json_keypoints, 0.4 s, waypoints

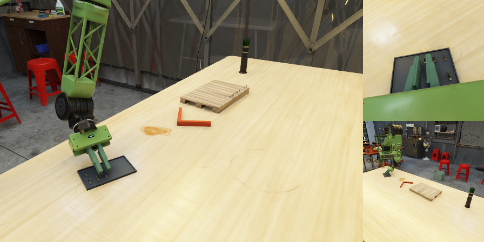R 611 -126 19, 13 -82 -55, -99 -15 1, 12. Base. Camera 503 -781 506, 42 78 -45, 88 -47 0
{"arm": {"points": [596.2, -27.1, 84.9, 627.1, -123.6, 18.5, 595.4, -128.5, 18.7]}, "base": [0.0, 0.0, 0.000]}

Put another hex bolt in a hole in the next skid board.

{"arm": {"points": [596.2, -29.2, 72.3, 627.1, -125.7, 5.9, 595.4, -130.6, 6.1]}}
